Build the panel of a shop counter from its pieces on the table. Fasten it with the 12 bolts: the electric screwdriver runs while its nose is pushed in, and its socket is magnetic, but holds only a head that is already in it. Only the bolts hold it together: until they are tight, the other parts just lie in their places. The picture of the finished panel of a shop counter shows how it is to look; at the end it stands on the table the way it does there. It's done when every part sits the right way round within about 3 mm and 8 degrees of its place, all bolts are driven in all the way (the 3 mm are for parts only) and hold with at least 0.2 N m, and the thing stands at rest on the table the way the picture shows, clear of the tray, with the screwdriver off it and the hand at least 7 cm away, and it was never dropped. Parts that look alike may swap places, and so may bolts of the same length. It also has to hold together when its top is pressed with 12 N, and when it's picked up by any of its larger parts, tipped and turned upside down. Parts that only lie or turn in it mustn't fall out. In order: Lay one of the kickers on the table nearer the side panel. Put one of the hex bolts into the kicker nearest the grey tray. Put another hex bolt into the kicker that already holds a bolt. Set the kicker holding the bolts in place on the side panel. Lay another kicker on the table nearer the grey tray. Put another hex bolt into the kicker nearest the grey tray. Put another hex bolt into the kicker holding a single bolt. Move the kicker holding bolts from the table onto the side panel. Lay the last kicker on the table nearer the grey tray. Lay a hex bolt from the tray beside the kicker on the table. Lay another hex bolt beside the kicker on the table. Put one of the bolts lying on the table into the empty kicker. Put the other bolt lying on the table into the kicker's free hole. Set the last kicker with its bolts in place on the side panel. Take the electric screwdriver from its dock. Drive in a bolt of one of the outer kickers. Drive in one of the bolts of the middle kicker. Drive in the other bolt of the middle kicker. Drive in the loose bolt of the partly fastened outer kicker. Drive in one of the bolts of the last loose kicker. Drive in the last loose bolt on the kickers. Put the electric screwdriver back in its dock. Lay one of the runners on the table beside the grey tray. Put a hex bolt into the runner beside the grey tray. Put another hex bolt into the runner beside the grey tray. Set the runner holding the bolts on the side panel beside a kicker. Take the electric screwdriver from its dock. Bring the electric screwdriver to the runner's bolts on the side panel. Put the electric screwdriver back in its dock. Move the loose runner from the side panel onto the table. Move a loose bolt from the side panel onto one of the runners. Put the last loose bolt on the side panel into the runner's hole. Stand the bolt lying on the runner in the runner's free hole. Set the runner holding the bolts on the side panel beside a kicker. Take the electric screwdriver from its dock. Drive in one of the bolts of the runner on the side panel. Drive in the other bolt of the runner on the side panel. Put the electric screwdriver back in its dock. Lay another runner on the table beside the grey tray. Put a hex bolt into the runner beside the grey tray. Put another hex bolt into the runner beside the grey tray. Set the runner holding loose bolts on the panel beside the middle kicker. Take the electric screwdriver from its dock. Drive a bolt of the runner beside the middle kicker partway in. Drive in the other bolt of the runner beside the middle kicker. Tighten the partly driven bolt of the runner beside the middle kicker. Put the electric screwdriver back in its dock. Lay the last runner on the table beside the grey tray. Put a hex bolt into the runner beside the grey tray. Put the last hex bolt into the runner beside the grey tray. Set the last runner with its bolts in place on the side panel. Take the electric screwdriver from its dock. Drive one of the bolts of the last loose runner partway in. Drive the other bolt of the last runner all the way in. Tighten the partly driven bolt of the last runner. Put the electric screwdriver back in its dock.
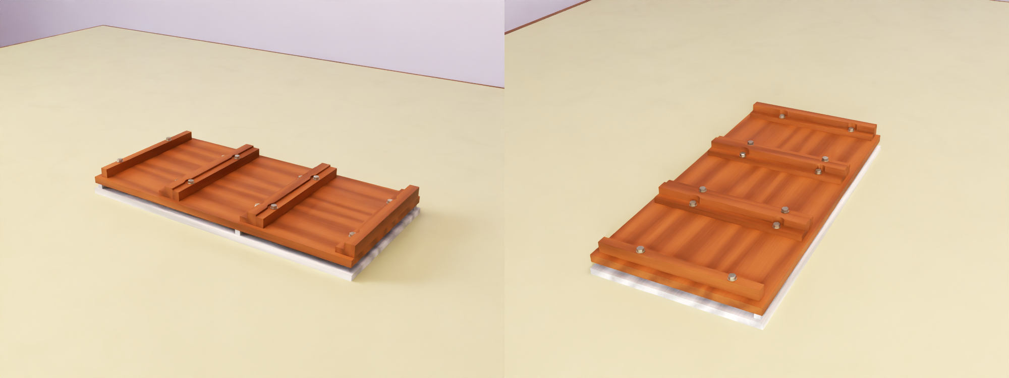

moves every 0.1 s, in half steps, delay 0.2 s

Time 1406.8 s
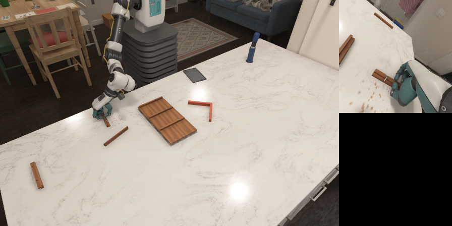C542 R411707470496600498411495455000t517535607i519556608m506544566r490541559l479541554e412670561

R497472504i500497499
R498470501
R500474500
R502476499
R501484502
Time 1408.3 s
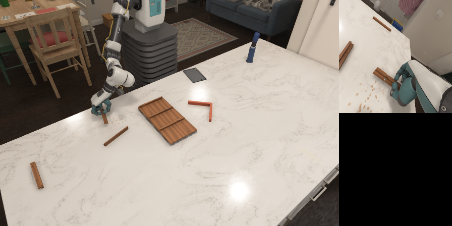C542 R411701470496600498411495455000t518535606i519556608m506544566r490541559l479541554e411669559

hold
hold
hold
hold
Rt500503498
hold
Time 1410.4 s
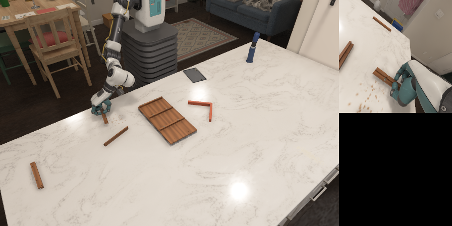C542 R411701470496600498411495455000t518535606i519556608m506544566r490541559l479541554e411669559

hold
hold
hold
hold
hold
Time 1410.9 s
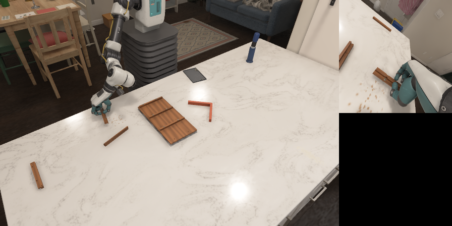C542 R411701470496600498411495455000t518535606i519556608m506544566r490541559l479541554e411669559

hold
hold
hold
hold
hold
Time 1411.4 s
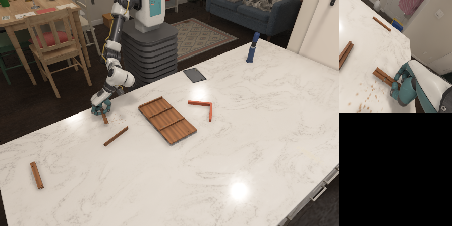C542 R411701470496600498411495455000t518535606i519556608m506544566r490541559l479541554e411669559

hold
Ri501496498
hold
hold
Ri500497498
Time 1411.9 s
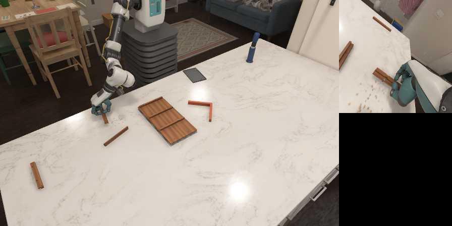C542 R411701470496600498411495455000t518535606i519556608m506544566r490541559l479541554e411669559

hold
hold
hold
hold
R506496499498496501500
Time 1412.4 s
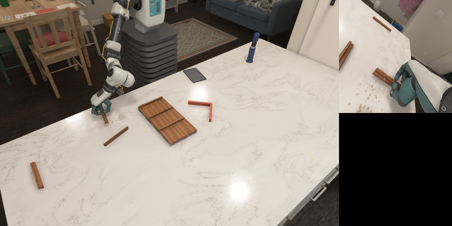C542 R411701470496600498411495455000t518535606i519556608m506544566r490541559l479541554e411669559

R511494495498490501500
R521490488498482501500
R527486483496476500500
R536488479496468500500
R539488475494462501500
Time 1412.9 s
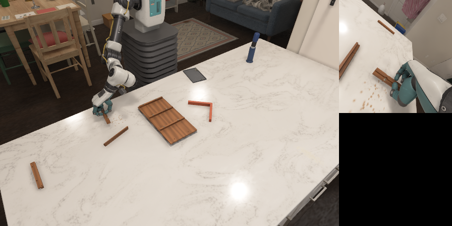C542 R415700468496600496416494446000t518535606i519556608m506544566r490541559l479541554e412669559

R544488475494460501500
R544486475496460500500
R542488476496460500500
R538488473495460498500
R539490475495460498500
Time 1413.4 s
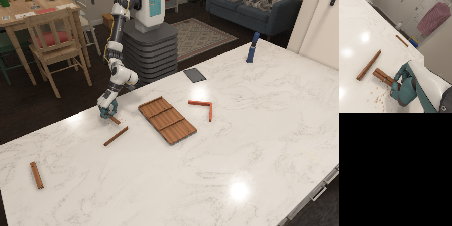C542 R425698461497600491438491422000t518535606i519556608m506544566r490541559l479541554e414670560

R539488475495460498500
R542488476496460500500
R544488475496460500500
R544490475493460499500
R541490474493460499500
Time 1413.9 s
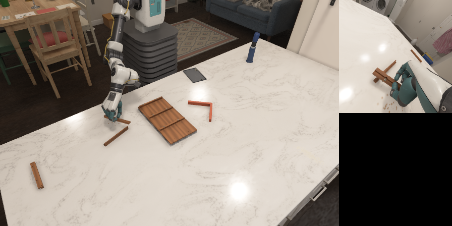C542 R436696453502599488471489405000t518535606i519556608m506544566r490541559l479541554e415669558

R542490476493460499500
R542490476493462499500
R543492478493462499500
R544490475493460499500
R544490475493460499500
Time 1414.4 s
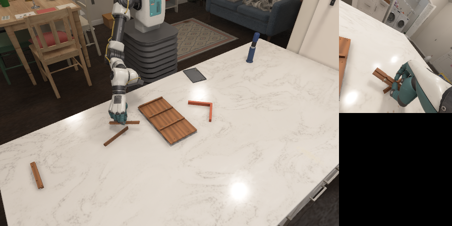C542 R446695447506599484501484401000t518535606i519556608m506544566r490541559l479541554e418667555

R542494476491460500500
R541496479491462500500
R542494481489462501500
R547494483489460501500
R550496483489460501500t499504499
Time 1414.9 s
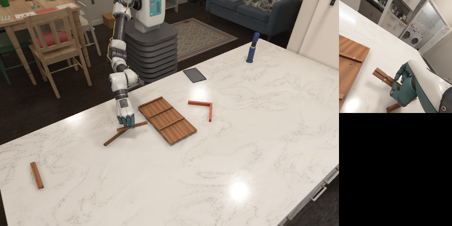C542 R456694441512597481533478408000t518535606i519555608m506544566r490541559l479541554e423662550

R547498487489466501500
R541500490489472501500
R531500496492478502500
R520498500496486500500t501504498
R508496503497494499500
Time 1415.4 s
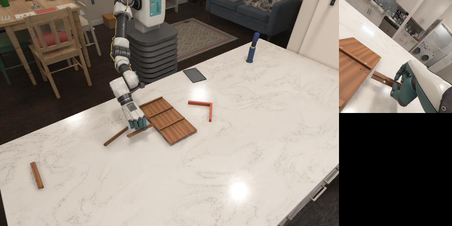C542 R467695437517596477557471423000t517535607i519555608m506544566r490541559l479541554e430657545

R504496503
hold
hold
hold
hold
